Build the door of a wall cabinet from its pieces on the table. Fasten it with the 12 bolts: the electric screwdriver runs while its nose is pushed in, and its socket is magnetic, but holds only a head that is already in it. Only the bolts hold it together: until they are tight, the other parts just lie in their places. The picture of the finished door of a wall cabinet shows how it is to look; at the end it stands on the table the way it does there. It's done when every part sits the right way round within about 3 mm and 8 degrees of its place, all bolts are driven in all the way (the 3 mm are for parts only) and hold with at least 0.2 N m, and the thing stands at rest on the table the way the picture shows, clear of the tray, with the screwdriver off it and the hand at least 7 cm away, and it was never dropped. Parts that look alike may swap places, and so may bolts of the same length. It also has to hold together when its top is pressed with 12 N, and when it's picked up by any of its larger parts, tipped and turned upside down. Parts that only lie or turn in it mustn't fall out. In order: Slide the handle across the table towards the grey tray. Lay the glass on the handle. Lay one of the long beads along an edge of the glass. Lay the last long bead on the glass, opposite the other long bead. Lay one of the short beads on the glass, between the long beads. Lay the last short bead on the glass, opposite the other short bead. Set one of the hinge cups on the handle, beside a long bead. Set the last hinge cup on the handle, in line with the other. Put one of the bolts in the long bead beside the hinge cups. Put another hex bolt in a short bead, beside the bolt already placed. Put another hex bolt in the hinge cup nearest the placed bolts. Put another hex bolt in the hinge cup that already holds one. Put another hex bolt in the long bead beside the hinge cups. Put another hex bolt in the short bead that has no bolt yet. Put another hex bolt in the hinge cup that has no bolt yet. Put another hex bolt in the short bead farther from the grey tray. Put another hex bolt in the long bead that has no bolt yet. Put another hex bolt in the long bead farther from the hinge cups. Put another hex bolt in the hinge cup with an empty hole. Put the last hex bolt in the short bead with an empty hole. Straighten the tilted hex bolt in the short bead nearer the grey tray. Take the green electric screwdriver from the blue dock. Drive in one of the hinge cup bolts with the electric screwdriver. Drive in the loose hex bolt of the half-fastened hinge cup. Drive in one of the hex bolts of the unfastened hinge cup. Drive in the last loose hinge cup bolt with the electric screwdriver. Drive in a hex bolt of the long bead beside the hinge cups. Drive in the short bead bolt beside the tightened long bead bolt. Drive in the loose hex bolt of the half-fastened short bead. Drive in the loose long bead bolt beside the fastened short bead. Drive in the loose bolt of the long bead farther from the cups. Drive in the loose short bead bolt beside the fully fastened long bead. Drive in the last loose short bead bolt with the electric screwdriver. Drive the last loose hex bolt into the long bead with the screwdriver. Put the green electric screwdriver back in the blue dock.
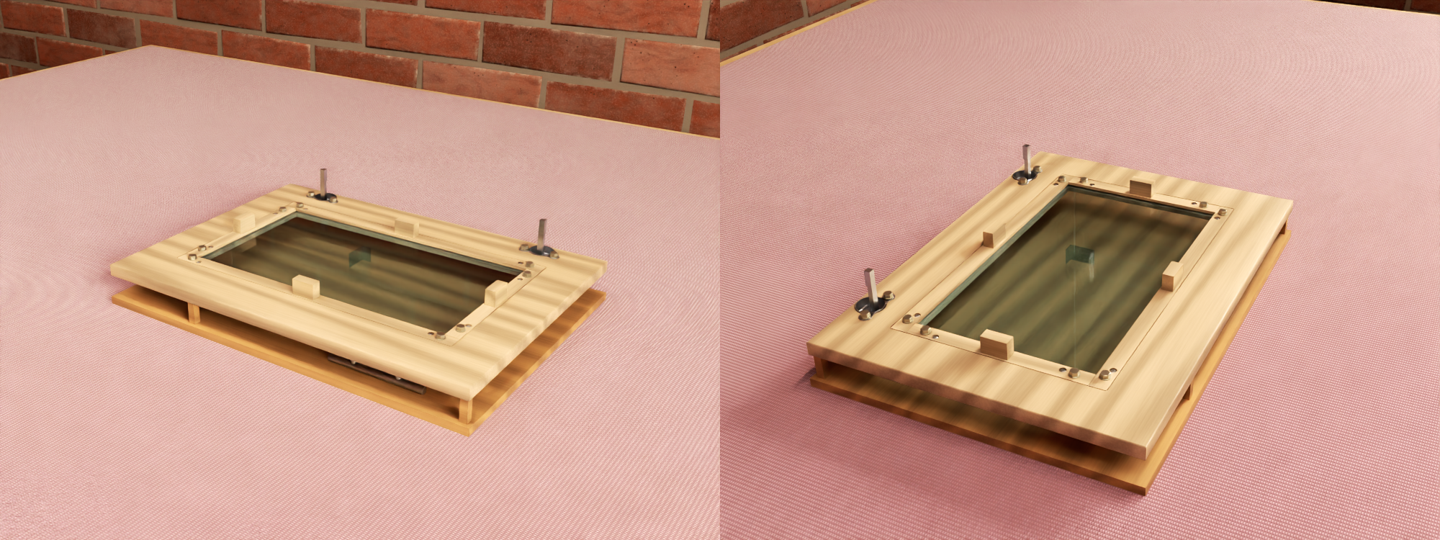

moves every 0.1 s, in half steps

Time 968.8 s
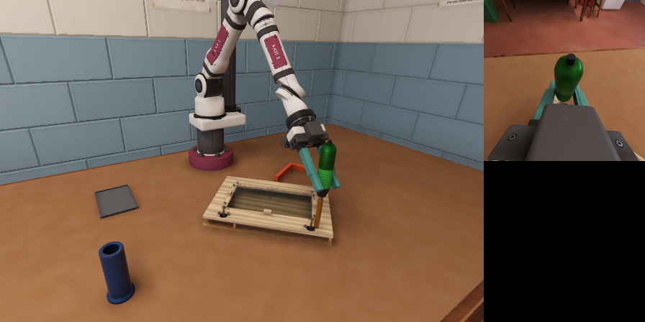C524 R545570369525565428406500467032

hold
hold
hold
hold
hold
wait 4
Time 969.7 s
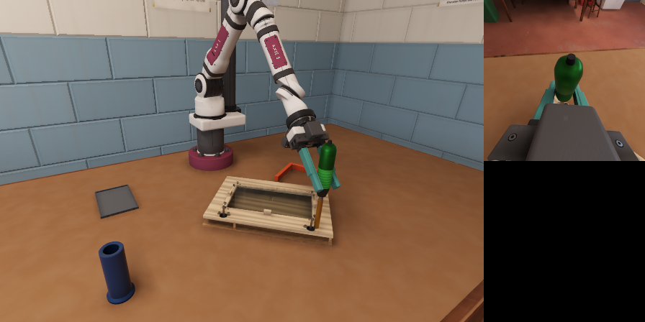C524 R545570369525565428406500467032

hold
R500504498
R500506498
hold
hold
hold
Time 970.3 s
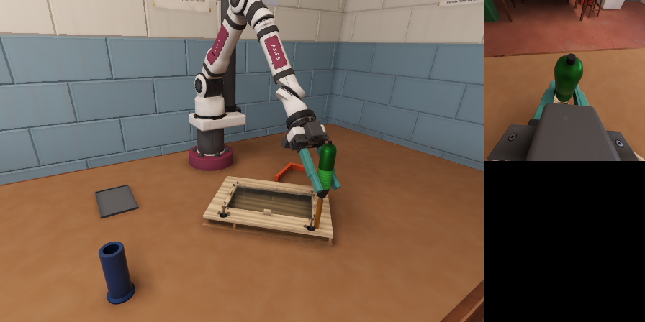C524 R545570369525565428406500467032

R500504498
hold
hold
R500504498
hold
